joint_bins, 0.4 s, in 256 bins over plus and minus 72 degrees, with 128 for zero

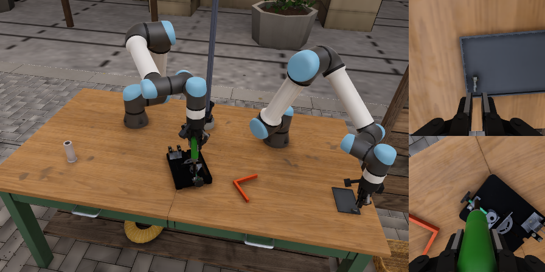R joints 33 19 83 102 90 -121, 506 34 248, 1 0 -100, -43 -90 0, 33. L joints -51 22 109 131 90 37, 513 765 60, 0 0 -100, -100 5 0, 11. Camera 1505 226 1048, -79 -12 -60, -18 98 3

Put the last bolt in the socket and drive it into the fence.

128 129 129 130 128 128 70 128 128 128 128 128 128 33
